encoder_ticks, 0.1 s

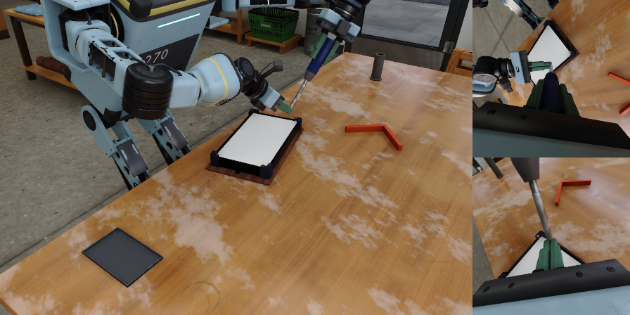R joints 111 19 -101 111 -140 42 53, 478 107 106, 38 67 -64, 87 -49 0, 2. L joints 119 43 -76 85 118 -96 2, 525 192 249, -24 -45 -86, 64 60 -49, 30. Torso joints 377. Base. Camera 1008 -854 645, -50 67 -55, 80 60 0
3314,2268,902,3313,453,2528,2653,2,3401,2539,1186,3013,3395,955,2072,30,377,0,0,2048

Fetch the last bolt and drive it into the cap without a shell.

3309,2270,904,3315,442,2528,2655,16,3401,2539,1186,3014,3394,955,2073,0,377,0,0,2048
